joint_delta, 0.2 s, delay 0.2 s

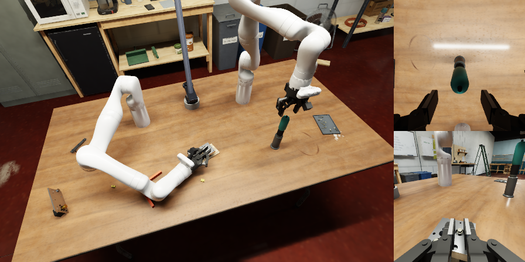R joints -27 99 -66 80 2 66 114, 421 -30 64, -55 82 -13, 83 56 0, 13. L joints 47 26 71 99 -25 73 -150, 459 346 262, 0 0 -100, 0 -100 0, 65. Camera 1001 -186 923, -64 13 -76, 26 96 -5

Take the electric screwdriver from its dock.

R499497499499499503498500
